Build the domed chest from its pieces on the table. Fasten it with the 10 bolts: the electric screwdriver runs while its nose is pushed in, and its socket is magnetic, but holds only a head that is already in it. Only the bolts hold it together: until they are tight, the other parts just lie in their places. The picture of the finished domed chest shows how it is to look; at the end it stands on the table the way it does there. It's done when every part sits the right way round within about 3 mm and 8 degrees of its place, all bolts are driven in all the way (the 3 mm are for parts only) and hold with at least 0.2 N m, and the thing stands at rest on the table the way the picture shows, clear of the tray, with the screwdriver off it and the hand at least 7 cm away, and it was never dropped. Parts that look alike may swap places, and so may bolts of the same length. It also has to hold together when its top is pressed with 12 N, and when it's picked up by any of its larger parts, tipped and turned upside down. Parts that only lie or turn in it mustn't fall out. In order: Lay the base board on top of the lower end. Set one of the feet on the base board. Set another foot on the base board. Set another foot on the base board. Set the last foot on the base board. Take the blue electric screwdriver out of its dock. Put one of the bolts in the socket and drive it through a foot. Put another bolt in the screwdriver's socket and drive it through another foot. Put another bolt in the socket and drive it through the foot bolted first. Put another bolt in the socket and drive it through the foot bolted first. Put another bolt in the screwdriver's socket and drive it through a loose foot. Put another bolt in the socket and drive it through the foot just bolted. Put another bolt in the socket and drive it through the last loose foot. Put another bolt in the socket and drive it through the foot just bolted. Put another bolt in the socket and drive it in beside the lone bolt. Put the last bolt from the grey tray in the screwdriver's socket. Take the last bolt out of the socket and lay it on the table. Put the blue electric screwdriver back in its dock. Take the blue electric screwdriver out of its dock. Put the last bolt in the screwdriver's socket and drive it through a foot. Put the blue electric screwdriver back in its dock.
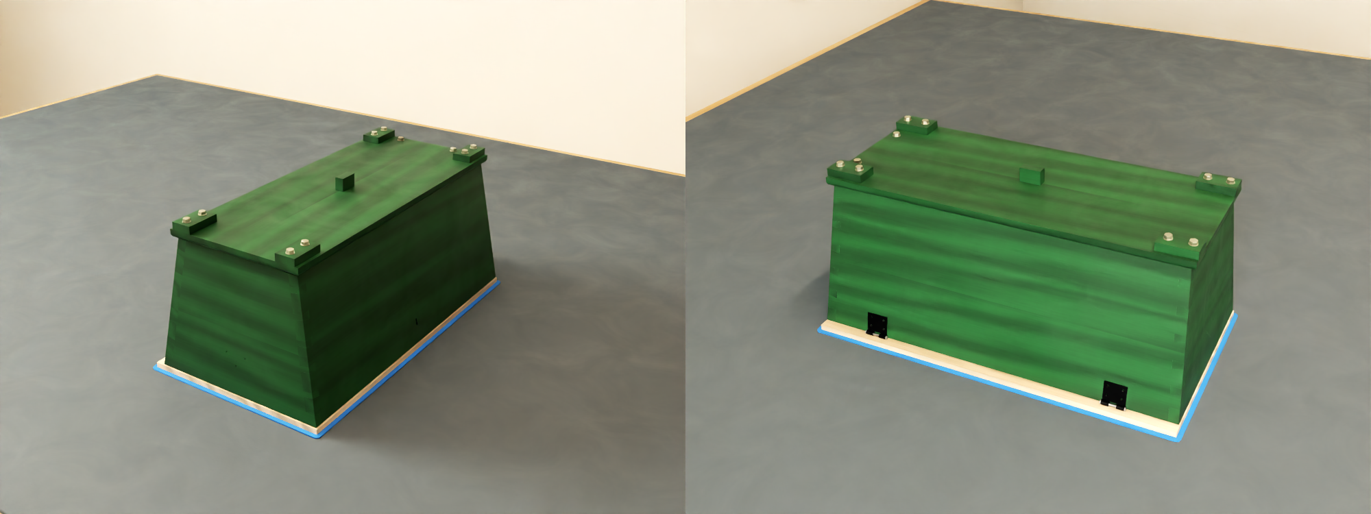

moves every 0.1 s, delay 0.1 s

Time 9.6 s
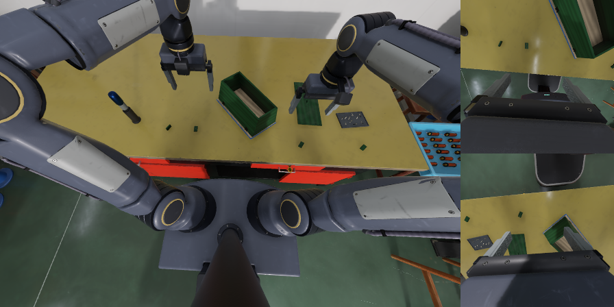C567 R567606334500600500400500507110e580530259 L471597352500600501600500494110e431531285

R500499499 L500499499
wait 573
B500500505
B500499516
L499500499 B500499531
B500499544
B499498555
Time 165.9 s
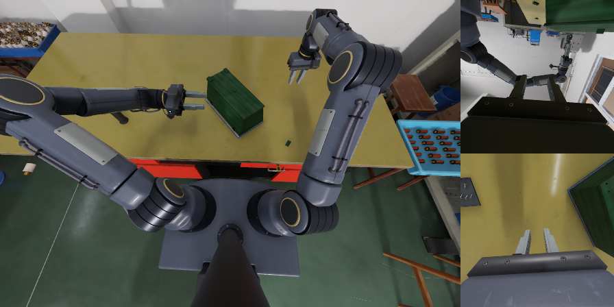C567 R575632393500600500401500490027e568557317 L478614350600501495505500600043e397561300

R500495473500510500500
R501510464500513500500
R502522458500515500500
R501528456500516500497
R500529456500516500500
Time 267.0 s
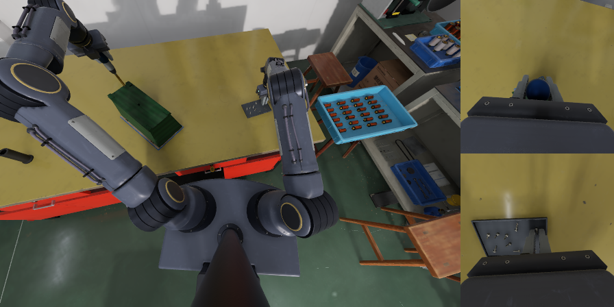C567 R548677404500600500592500540007e539583334 L368612403480588544592501539036e404557304

L501505499
hold
L501505499
L501505499
L501506499
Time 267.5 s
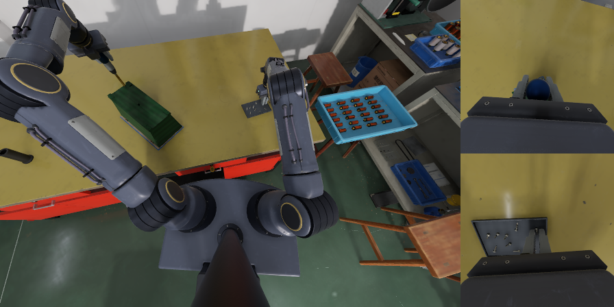C567 R548677404500600500592500540007e539583334 L368612403480588544592501539036e404557304

hold
hold
hold
L501506499
hold
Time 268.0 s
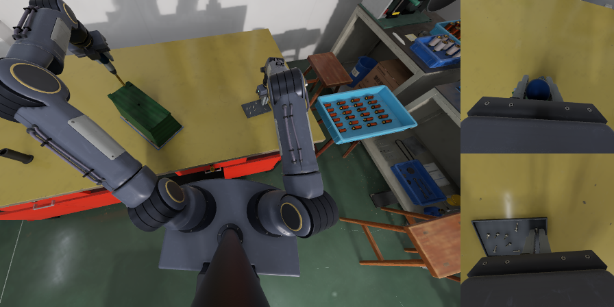C567 R548677404500600500592500540007e539583334 L368613403480588544592501539036e404557304

hold
hold
R500499499500500500493 L501506500
hold
L501506499
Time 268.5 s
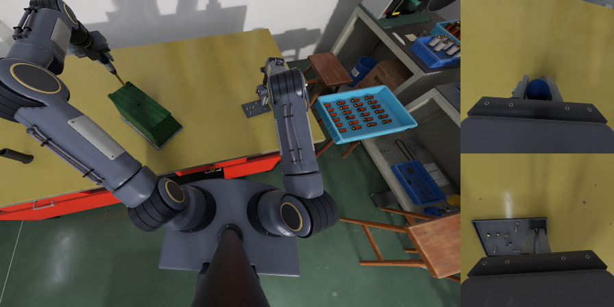C567 R548677404500600500592500540007e539583334 L368613403480588544592501539036e404557304

L501506499
hold
hold
hold
R501495499 L501506499
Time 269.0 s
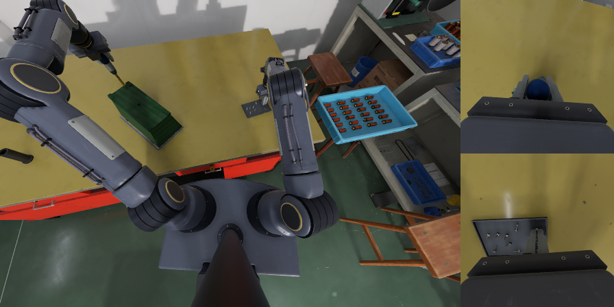C567 R548677404500600500592500540002e539583334 L368613403480588544592501539036e404557304

R501489498501499501500
R498479494501496504500
R495469488501493509500 L501506499
R493465480502488516500
R490464473504483522500
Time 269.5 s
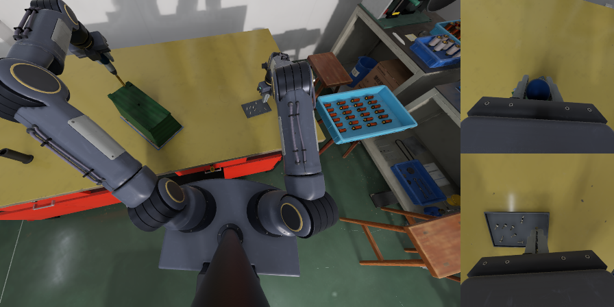C567 R547669401493600501589505545002e542574331 L368613403480588544592501539036e404557304

R488465467507480527500 L501506499
R487466464510477530500 L501507500
R486467462513477531500
R486465461516479532500
R486465460518480533500 L501506499
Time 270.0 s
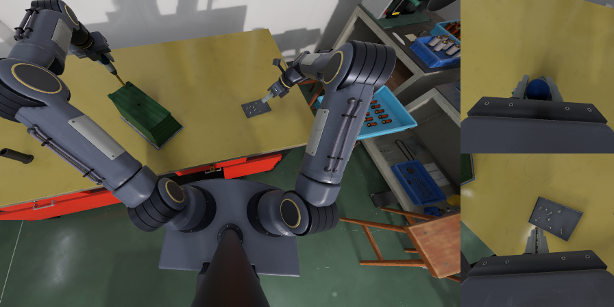C567 R540650384446584504555532577002e567555318 L368613404480588544592501539036e404557304

R487465460520482533500
R487466462522485531500
R486466461524488531500 L501507499
R484471466521491527500
R483478474517494522500
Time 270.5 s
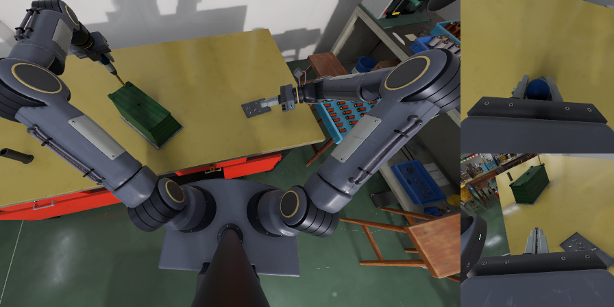C567 R532632363408538505512516598002e590553306 L368614404480588544592501540036e404557304

R485488484511497514500
R489495492505499507500
R493498497
R497500499500499500500
hold
